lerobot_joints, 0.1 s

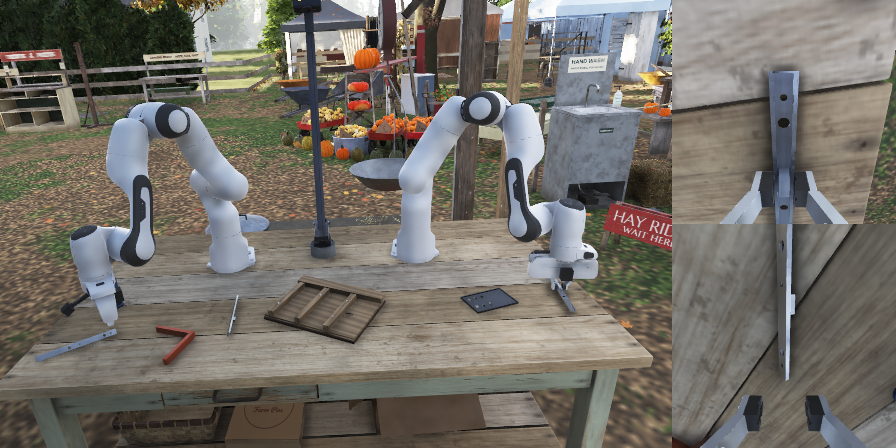R joints -37 23 4 135 -4 22 26, 486 -636 61, 0 0 -100, -83 -56 0, 36. L joints -72 31 17 131 -25 21 -42, 382 768 26, 1 1 -100, 14 99 1, 16. Camera 1645 70 798, -93 -1 -38, 1 100 -5
{"right_j1.pos": -37.3, "right_j2.pos": 22.9, "right_j3.pos": 3.8, "right_j4.pos": 135.1, "right_j5.pos": -3.8, "right_j6.pos": 22.1, "right_j7.pos": 25.7, "right_grip.pos": 44, "left_j1.pos": -72.3, "left_j2.pos": 31.2, "left_j3.pos": 17.3, "left_j4.pos": 130.6, "left_j5.pos": -25.5, "left_j6.pos": 20.9, "left_j7.pos": -41.8, "left_grip.pos": 19}

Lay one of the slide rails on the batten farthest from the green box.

{"right_j1.pos": -37.3, "right_j2.pos": 22.9, "right_j3.pos": 3.8, "right_j4.pos": 135.1, "right_j5.pos": -3.8, "right_j6.pos": 22.2, "right_j7.pos": 25.7, "right_grip.pos": 44, "left_j1.pos": -74.2, "left_j2.pos": 25.6, "left_j3.pos": 21.7, "left_j4.pos": 135.2, "left_j5.pos": -24.4, "left_j6.pos": 22.5, "left_j7.pos": -46.7, "left_grip.pos": 11}
